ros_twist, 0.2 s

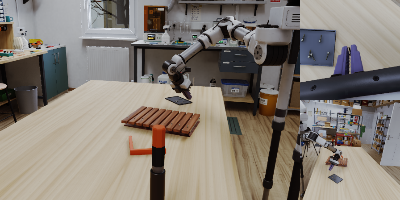R 558 -312 59, -45 -42 -79, -79 60 14, 6. Base. Camera 547 1205 494, 14 -95 -29, -99 -15 1

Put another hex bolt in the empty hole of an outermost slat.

twist: {linear: {x: -0.025, y: 0.124, z: 0.025}, angular: {x: 0.51, y: -0.34, z: 0.43}}
gripper: {position: 0.000}
cmd_vel: {linear: {x: 0.000, y: 0.000}, angular: {z: 0.00}}
